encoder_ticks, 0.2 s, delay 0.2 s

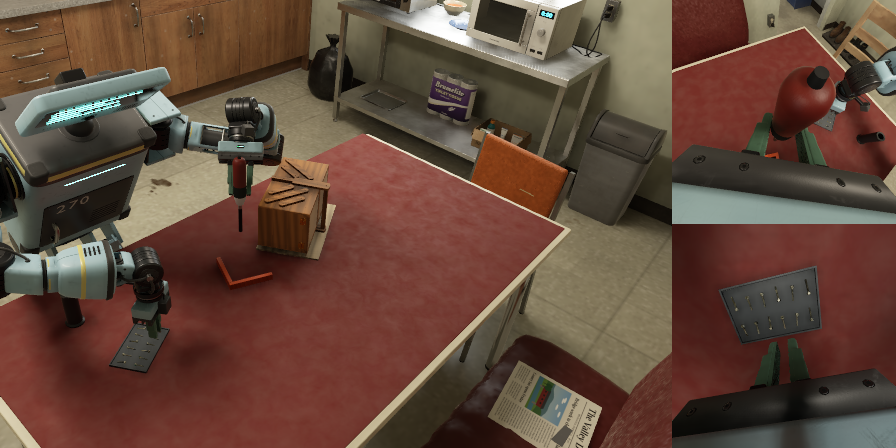R joints 121 23 -100 91 90 -80 34, 530 -84 67, 0 0 -100, -56 83 0, 13. L joints 104 48 -33 117 84 -92 17, 522 200 360, 52 -48 -71, -68 -73 0, 33. Torso joints 360. Base. Camera 1482 -586 1174, -51 63 -59, 73 68 8
3425,2309,908,3088,3077,1138,2438,13,3229,2590,1676,3376,3002,997,2245,33,360,0,0,2048

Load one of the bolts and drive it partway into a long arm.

3396,2323,892,3125,3040,1162,2476,10,3229,2590,1676,3376,3003,997,2245,23,360,0,0,2048
